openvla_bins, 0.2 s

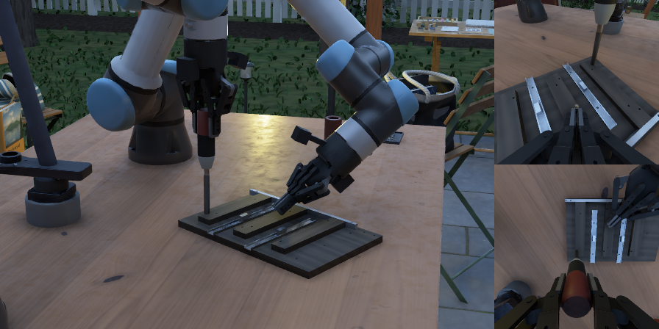R -72 -76 1404, -1 95 31, 72 22 -65, 31. L 73 68 1451, -74 67 0, -27 -31 91, 2. Camera 1324, 0 -95 -31

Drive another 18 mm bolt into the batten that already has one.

128 128 128 128 128 128 30 128 128 128 128 128 128 0
